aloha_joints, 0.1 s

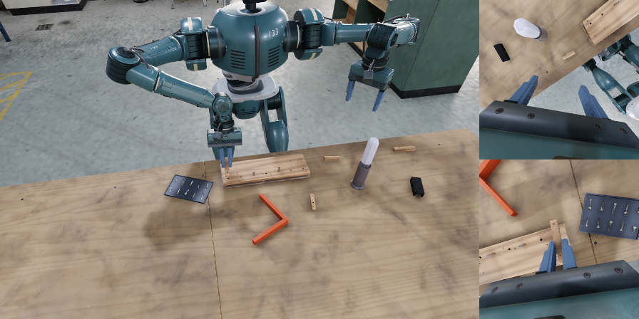R joints 107 40 -123 126 -111 65 96, 407 -154 81, 31 -2 -95, -8 -100 0, 12. L joints 106 65 -85 113 -75 105 1, 391 290 261, 0 0 -100, -77 -64 0, 80. Torso joints 328. Base. Camera 1138 -212 819, -70 10 -70, 16 99 -2
[1.849, 1.128, -1.480, 1.973, -1.318, 1.840, 0.010, 0.72, 1.872, 0.701, -2.145, 2.204, -1.943, 1.139, 1.670, 0.11, 0.328, 0.000, 0.000, 0.000]

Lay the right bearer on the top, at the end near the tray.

[1.849, 1.127, -1.480, 1.973, -1.318, 1.840, 0.010, 0.72, 1.839, 0.698, -2.163, 2.222, -2.003, 1.113, 1.647, 0.00, 0.328, 0.000, 0.000, 0.000]
